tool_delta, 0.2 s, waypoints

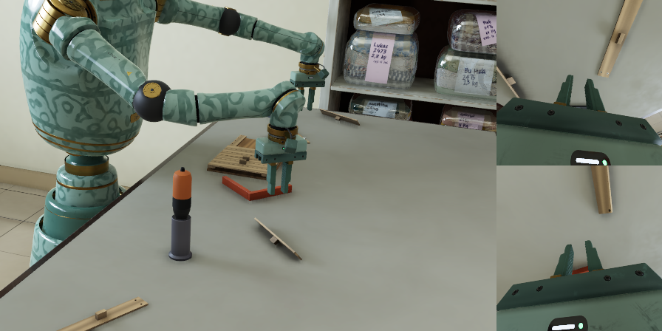R 103 570 1414, 0 100 1, -92 0 -40, 24. L 229 569 2169, 0 100 0, -95 0 -31, 24. Base. Camera 643, 2 34 94, 100 -6 0

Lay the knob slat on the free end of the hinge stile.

R507501500500500494500 L500500500 B500500500
